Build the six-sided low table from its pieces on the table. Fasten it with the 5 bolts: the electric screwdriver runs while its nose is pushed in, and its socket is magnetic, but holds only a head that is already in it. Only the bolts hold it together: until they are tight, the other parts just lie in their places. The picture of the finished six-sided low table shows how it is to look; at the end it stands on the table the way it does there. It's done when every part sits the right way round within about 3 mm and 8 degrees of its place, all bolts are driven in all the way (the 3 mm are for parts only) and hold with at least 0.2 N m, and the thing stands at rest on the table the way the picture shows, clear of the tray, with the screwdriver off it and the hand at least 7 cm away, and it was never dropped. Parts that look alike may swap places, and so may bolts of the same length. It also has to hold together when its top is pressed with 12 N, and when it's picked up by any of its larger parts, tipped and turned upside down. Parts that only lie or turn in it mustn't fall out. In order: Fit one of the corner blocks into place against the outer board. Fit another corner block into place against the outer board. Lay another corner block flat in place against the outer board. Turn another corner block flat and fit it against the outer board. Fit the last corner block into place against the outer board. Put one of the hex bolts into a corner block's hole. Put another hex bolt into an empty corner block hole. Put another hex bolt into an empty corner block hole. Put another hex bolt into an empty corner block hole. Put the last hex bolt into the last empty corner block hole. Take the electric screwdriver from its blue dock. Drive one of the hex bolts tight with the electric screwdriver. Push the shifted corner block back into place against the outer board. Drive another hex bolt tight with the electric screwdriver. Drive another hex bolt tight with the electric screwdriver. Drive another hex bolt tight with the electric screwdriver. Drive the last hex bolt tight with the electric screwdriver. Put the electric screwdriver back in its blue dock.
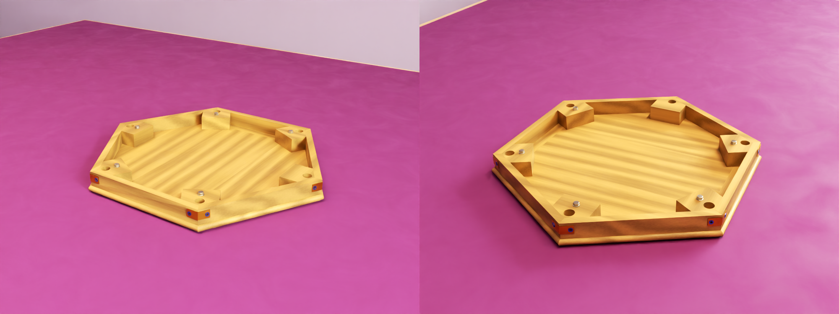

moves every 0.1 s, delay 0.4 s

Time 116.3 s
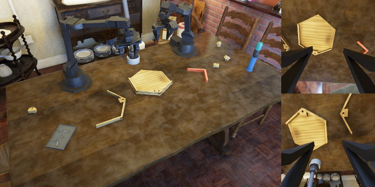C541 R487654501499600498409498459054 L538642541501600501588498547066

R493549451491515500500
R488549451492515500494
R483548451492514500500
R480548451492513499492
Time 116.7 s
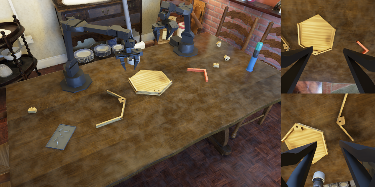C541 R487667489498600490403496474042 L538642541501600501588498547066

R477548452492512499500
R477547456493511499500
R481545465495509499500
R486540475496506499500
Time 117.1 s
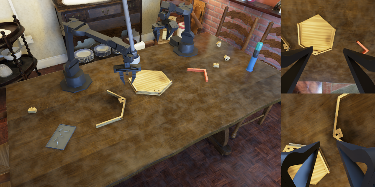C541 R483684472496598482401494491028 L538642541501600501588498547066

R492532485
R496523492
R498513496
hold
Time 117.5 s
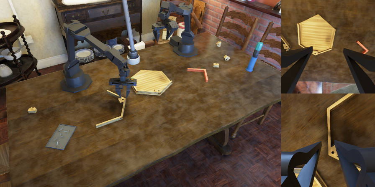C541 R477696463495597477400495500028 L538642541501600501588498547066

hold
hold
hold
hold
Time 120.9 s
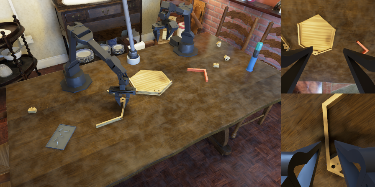C541 R477708461494597477400494501028 L538642541501600501588498547066

hold
R500499498500500500472
hold
hold
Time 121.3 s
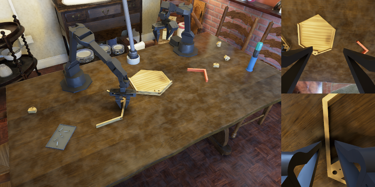C541 R477710461494597477400494501028 L538642541501600501588498547066

hold
hold
hold
hold
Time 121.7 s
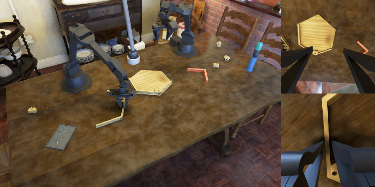C541 R477711461494597477400494501008 L538642541501600501588498547066

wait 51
R501495498 L501493502
R503481498498500498500 L502500499502498503500
R506465497498500496500 L503509494505496505500
R509451498497499495500 L506521488511493508500
R516443501497496494500 L510532482515490511500
R528454514498489496500 L514539478519486515500
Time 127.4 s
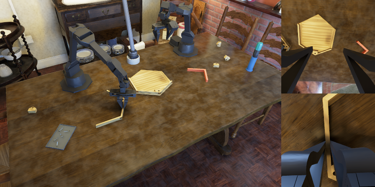C541 R477711461493597477400493501007 L538642541501600502588499547066

R540472528500481499500 L518543475521483519500
R551482542501474499500 L521542473522481521500
R556487550501471499500 L524539472523480522500
R556492555501470499500 L526534472522479523500
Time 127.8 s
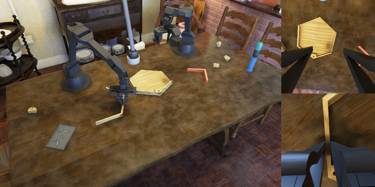C541 R479702462494597477400493497007 L540650537490598515584500554066

R555492557500470499500 L527529471521478524500
R551491560500470499500 L528524471519477524500
R547489563501470499500 L530520472518477524500
R543488566501470499500 L529516474516479522500
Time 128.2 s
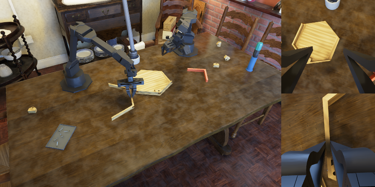C541 R493699475499598478405493469007 L546663529465587534572502570066

R540487568501470498500 L528512477513482519500
R537488571500470498500 L523508482510486515500
R534489572500470498500 L517503487506489511500
R530489575500471498500 L510500492504493507500
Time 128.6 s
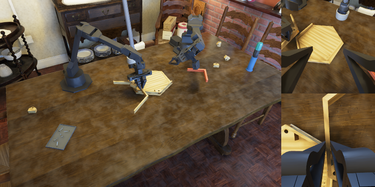C541 R507698494505598480420492441007 L555671521438568538553501585066

R527489576501471498500
R523489576501471498500
R520489575501471498500
R515490576501472498500
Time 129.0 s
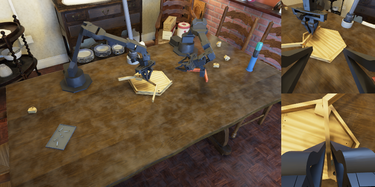C541 R516697515511598483442492419007 L561674516425556536542498591066

R510492576501473498500
R506499568501477498500
R504507555500481498500
R503512536500488498500
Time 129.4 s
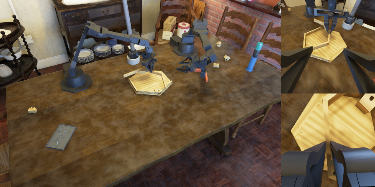C541 R522696537516598488470493405007 L561674516424555535541498591066

R504512520
R504506509
R503502503
R502499501500499499500
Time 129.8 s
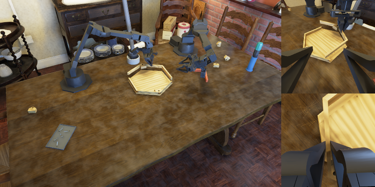C541 R522699554517598492491493401007 L561674516424555535541498591066

hold
hold
hold
hold
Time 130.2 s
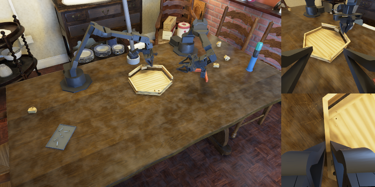C541 R523702556518598492493493400007 L561674516424555535541498591066

hold
hold
hold
hold
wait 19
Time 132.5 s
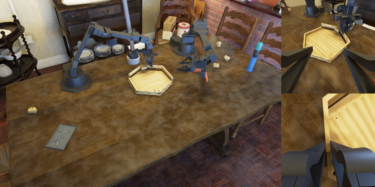C541 R523702556518598492493493400007 L561674516424554536541497591066

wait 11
R502494501
hold
hold
hold
hold
R502495501
R502500501500500498500
R502505501
R501508501
R501508501
R501506501
R501504501
hold
R500500501
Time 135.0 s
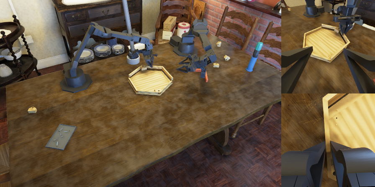C541 R523704556518598492493493400007 L561674516424554536541497591066

hold
R500499501500500499500
hold
hold
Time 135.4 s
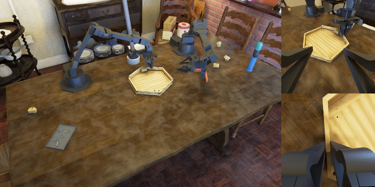C541 R523706556519598492493493400007 L561674516424554536541497591066

hold
hold
hold
hold
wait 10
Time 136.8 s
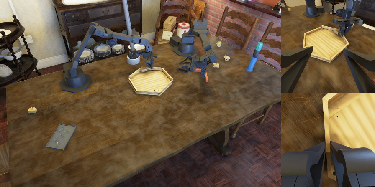C541 R523707556519598491493493400007 L561674516424554536541497591066

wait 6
R501496502
R502488502502500497500
R503478502503500495500
R502476502
R501475502503500495500
R500475502
R501476500
hold
R502478499
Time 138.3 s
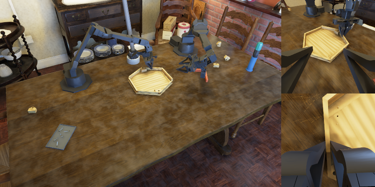C541 R523707556519598492494494400007 L561674516424554536541497591066

R502482499502501497500
R501488498502501498500
R501493498502501499500
R500498498501501500500
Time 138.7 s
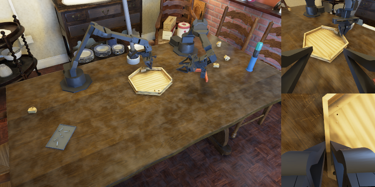C541 R522707556519598493494494400007 L561674516424554536541497591066

R501501498
R502502498
hold
hold
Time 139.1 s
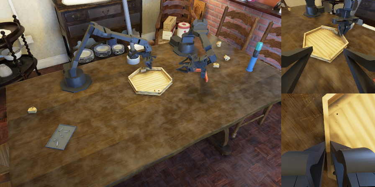C541 R522707556519598493494494400007 L561675516424554536541497591066

hold
hold
hold
hold
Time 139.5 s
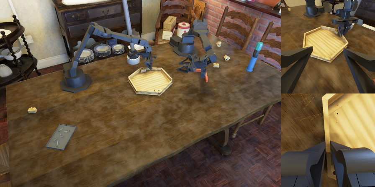C541 R522707556519598493494494400007 L561675516424554536541497591066

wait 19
R502497500
R503495501
R503494501502501500500
R503493501
hold
R502492502502501500500
R502486501502501499500
R502479501503501497500
R502477500
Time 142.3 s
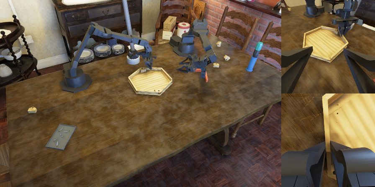C541 R522707556518598494494495400007 L561675516424554536541497591066

R502477499
R501482498502501497500
R500488497501501499500
R499494497
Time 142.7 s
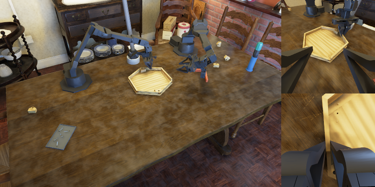C541 R522707556517598495494496400007 L561675516424554536541497591066

R500498497501501500500
R501500497
R502500497
hold
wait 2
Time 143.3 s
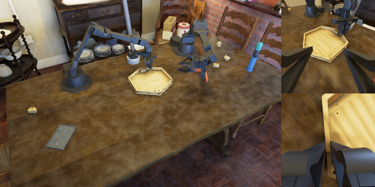C541 R521707556517598496495497400007 L561675516424554536541497591066

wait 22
R502497499
R502495500
R502494501
R502494501501501501500
R502494501
R502493502501501501500
R502487502501501499500
R502480501501501497500
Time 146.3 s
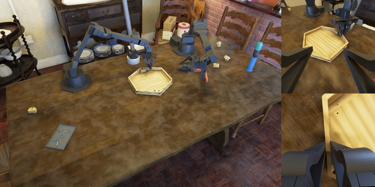C541 R521707556516599496495496400007 L561675516424554536541497591066

R503478501
R503478500
R502482499501501497500
R501487498501501498500
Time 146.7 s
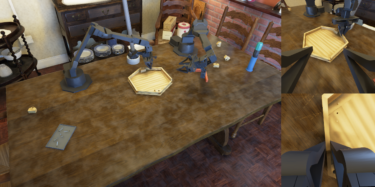C541 R521707556515599495495496400007 L561675516424554536541497591066

R501492497501501499500
R501497497501501500500
R502499497
R503500497
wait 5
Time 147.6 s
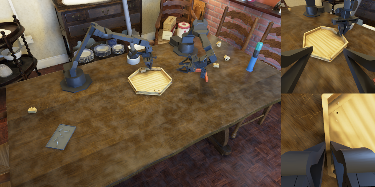C541 R521708556514599496495497400007 L561675516424554536541497591066

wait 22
R504495499500501499500
R504496500500501500500
R504498500499501501500
R504499500
R504498500499501500500
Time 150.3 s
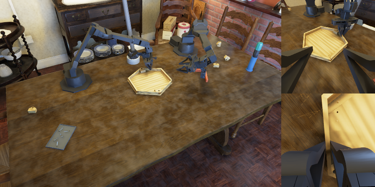C541 R521708556513599496495497400007 L561675516424554536541497591066

hold
hold
R504495500500501499500
hold
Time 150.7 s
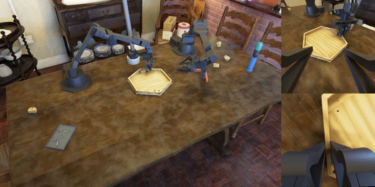C541 R521709556511599495495495400007 L561675516424554536541497591066

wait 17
R504495500
hold
hold
hold
R504494500500501499514
R504492500500501498513
R504490500
R505488500
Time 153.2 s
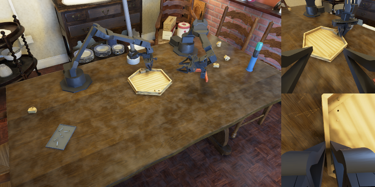C541 R521710556510599494495495400007 L561675516424554536541497591066

R505488501501500497500
hold
hold
hold
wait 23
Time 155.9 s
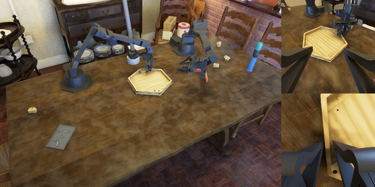C541 R521710556510599494494495400020 L561675516424554536541497591066

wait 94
R504486501 L501490500497500501500
R506473501501500496500 L507487501493500499500
R506459500502500495500 L516484501488501497500
R503449491 L528488502483501494500
R500442479504501495506 L540488503478502492497
R495440462506502496500 L551495505475504490500
R487446448507503497506 L560502508474507487500
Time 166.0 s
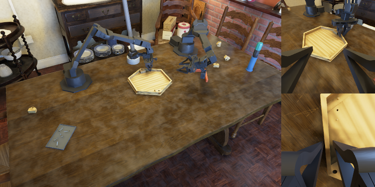C541 R520709555509599494495494400020 L563678516425556535542499591066

R482451439508504498500 L566505514474510485500
R478453436508504497504 L569505520475512484500
R474455438508504497500 L570503526477514484500
R470456441508504496504 L570501529479516484495
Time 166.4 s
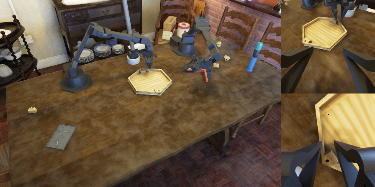C541 R519699547509600498494498400030 L576682517432568527547512588063

R466457444509504495500 L567501531481518484500
R463458445509504495505 L564501533483519483500
R459459446509504494500 L562499536485521483500
R456459448509505493505 L560497539487523484500
